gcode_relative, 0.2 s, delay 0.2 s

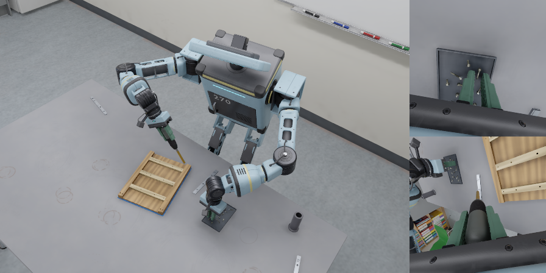R 473 -133 1017, 0 57 -82, 0 -82 -57, 31. L 588 165 780, 0 0 -100, -17 -99 0, 13. Base. Camera 1486 517 2212, -65 -30 -70, -48 87 7

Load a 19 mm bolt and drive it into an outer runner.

T1 G91 G1 X0.0 Y0.0 Z0.0 A0.0 B0.0 C0.0 S0.0
T2 G91 G1 X0.0 Y0.0 Z-2.9
